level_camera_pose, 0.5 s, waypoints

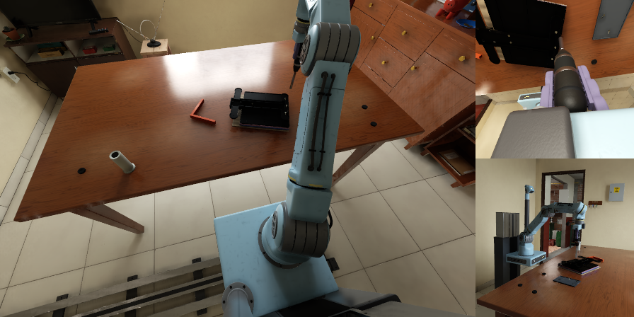R 232 374 722, 0 100 -1, 97 0 24, 32. Base. Camera 637, 0 84 54, 100 0 0
R558593431500600499597500524032 B500500500

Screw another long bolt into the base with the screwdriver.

R558593430500600500597500524000 B500502500
